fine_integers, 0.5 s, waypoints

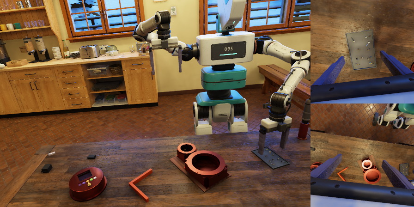R 345 -373 436, 0 0 -100, 0 100 0, 128. L 556 106 58, 0 -1 -100, -29 96 -1, 114. Base. Camera 1407 -375 718, -91 -7 -40, -3 99 -10
34473,-37285,43570,12,31403,10,12800,55569,10641,5815,-4615,31071,-121,11400,0,0,0

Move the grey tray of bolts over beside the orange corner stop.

34476,-37285,43570,13,31404,11,12800,55014,10477,1204,-4700,31016,90,11400,0,0,0
